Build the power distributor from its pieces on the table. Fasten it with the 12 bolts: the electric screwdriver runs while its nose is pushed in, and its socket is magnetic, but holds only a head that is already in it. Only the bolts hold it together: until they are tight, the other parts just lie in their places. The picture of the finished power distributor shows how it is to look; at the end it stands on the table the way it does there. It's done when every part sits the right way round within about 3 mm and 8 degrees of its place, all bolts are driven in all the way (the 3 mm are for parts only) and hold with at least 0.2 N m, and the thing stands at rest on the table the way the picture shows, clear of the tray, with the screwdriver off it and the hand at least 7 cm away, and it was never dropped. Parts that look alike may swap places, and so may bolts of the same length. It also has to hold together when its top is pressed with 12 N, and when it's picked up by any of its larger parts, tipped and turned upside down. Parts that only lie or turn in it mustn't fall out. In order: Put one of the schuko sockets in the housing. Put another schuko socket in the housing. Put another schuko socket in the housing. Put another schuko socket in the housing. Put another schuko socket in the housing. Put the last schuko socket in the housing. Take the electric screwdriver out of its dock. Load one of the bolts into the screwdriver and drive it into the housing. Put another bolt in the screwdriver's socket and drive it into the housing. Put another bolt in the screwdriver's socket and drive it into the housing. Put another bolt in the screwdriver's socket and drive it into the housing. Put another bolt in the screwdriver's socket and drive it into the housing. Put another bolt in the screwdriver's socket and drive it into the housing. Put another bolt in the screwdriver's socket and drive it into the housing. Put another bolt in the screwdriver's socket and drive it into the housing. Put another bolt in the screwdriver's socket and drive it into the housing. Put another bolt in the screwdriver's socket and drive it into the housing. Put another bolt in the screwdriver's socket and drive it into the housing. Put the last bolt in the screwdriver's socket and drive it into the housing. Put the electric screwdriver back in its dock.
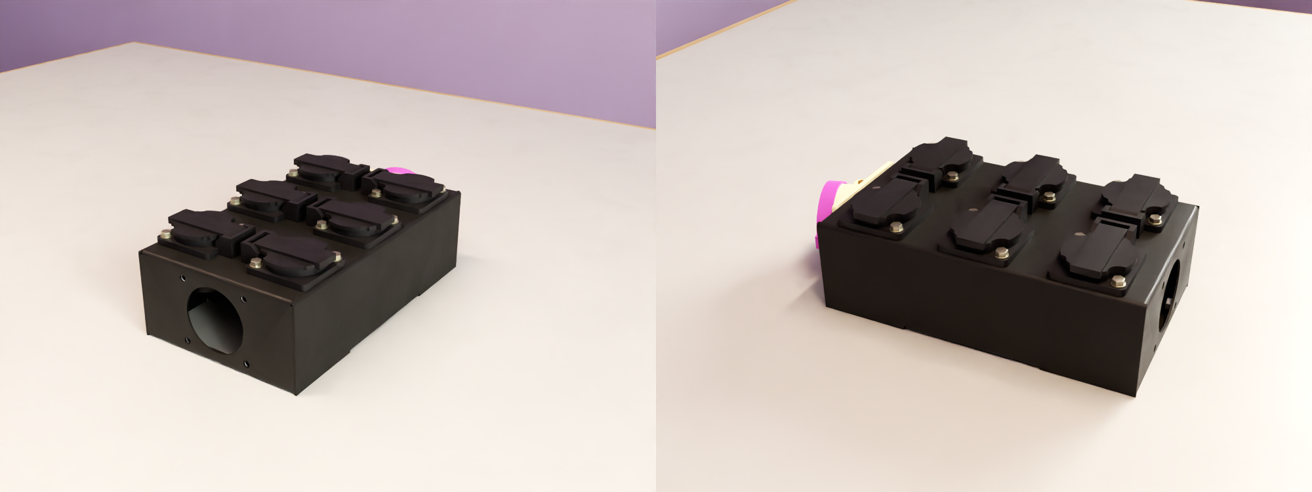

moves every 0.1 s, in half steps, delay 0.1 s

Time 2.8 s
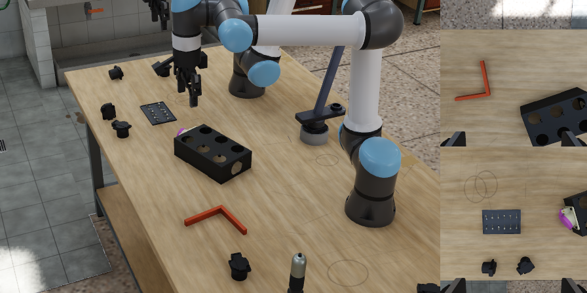C534 R455702742500600499540499408085 L482707623500600500460500592086

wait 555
R497504498500502500479
R488524490500510500500
R477548480500518500500
R468570472500528500500
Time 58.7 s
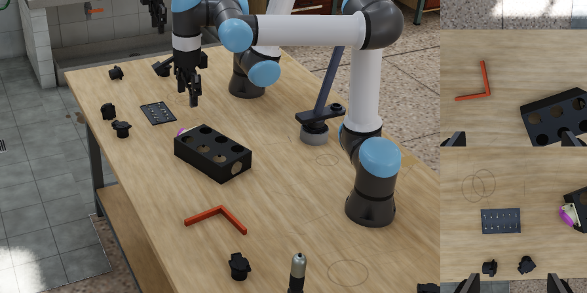C534 R452707739500600499533499406064 L482707623500600500460500592086

R463584466500534500500
R458588465499536502500
R455590466499536502500
R456588464499536502500
